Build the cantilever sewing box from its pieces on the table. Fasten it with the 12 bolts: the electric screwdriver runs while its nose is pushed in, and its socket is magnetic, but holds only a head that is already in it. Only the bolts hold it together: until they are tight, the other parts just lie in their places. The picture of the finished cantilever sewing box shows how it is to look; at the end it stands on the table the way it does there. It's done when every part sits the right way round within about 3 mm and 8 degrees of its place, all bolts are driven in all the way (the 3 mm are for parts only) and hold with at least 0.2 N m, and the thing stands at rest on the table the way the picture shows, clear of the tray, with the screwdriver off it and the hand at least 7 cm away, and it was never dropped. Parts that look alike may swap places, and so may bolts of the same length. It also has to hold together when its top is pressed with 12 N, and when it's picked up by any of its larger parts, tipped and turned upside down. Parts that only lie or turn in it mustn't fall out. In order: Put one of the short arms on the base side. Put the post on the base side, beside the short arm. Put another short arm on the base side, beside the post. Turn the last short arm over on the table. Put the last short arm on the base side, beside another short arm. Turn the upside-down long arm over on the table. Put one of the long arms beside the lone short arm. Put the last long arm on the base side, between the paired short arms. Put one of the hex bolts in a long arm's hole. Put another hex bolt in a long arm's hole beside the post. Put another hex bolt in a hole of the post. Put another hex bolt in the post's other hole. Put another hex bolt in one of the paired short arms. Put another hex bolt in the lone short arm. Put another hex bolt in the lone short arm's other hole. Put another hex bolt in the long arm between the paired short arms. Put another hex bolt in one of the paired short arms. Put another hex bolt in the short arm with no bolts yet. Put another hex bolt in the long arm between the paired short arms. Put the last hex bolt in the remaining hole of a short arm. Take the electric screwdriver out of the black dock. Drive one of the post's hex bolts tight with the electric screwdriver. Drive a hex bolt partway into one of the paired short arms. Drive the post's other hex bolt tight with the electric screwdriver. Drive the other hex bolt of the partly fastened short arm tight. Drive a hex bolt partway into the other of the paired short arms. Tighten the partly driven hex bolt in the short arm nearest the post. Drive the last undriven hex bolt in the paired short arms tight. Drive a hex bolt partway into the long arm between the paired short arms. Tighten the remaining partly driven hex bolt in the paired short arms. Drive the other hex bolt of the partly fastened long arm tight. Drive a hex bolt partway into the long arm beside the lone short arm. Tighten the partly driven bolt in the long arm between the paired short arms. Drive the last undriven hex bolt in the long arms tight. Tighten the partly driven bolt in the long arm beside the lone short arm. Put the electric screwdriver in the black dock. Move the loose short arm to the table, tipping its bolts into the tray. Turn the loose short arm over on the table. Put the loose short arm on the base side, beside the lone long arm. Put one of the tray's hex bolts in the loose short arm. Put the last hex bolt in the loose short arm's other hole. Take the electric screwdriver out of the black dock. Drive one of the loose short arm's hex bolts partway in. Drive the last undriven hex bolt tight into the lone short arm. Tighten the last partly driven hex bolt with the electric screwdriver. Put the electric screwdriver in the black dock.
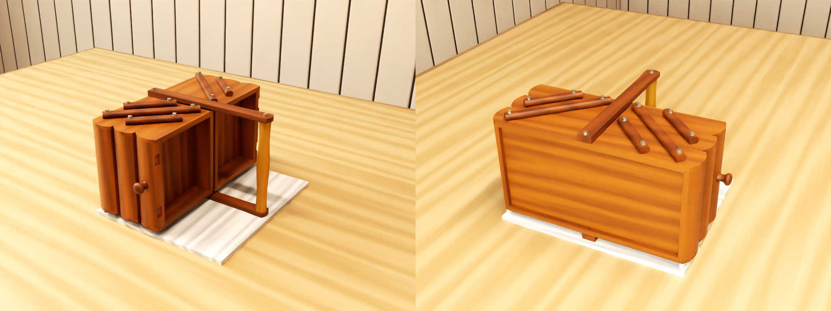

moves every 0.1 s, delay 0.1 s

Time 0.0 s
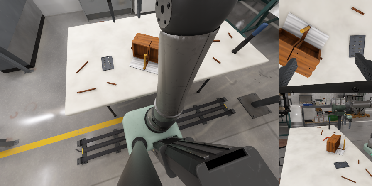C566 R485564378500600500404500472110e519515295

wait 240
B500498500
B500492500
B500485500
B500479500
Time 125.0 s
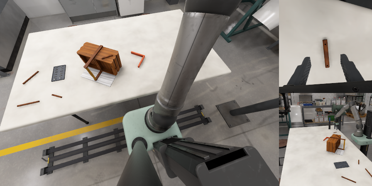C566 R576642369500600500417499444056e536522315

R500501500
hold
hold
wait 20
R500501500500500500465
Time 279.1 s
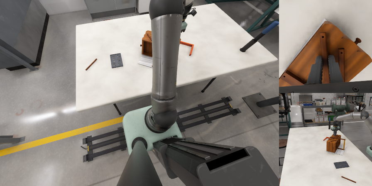C566 R561616412500600500541500409011e520535335

hold
hold
hold
hold
hold
hold
hold
hold
hold
hold
hold
hold
hold
hold
R501500500
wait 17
R500502500
R500503500
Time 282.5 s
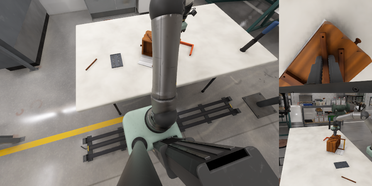C566 R561616412500600500541500409011e520535335

hold
hold
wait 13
R500500500500500500507
hold
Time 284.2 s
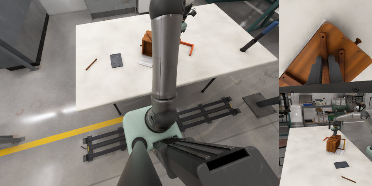C566 R561617412500600500541500409018e520535335

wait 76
R500499500
R500492500
R498485499500501500500
R493483498500504500500
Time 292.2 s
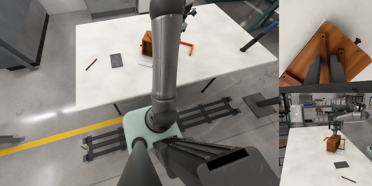C566 R561614412500600500541500409018e520534334

R485484497499507500500
R473487495499511500500e486497488
R463490493500515500500
R456495491500518500500
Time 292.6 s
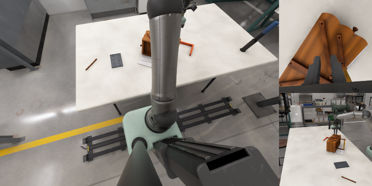C566 R550607410500600500525500403018e515531328

R454497490500520500538
R452500490500520500500e476495483
R453500490500520500500
R453500490499520500500
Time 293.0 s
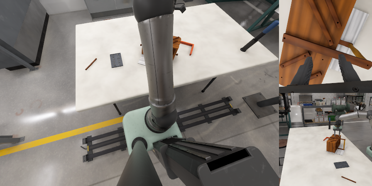C566 R532606406500600501499501400056e505528320

R454500491499520500500
R453501490500520500500e479499486
R452501490500520500500
R452501490500520501500
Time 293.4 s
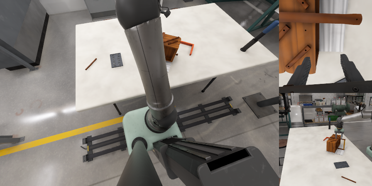C566 R508606401501600500465500406056e496528314

R453502491500520501500e479504488
R454502491500520500500
R453503491500519500500
R454503491500519500500
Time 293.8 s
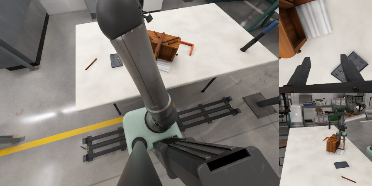C566 R490607397501600500441500419056e487530308

R453503491500520500500
R452504491500520500500e476511492
R454504491500520501500
R454506491500520501500
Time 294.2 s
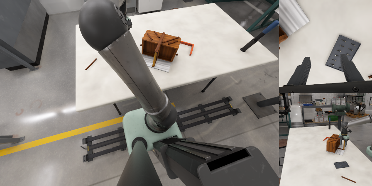C566 R470608393501600500420501440056e477534304

R455506490500520500500e477515493
R453506490500519500500
R453506490500519501500
R454505490500520501500e478517495
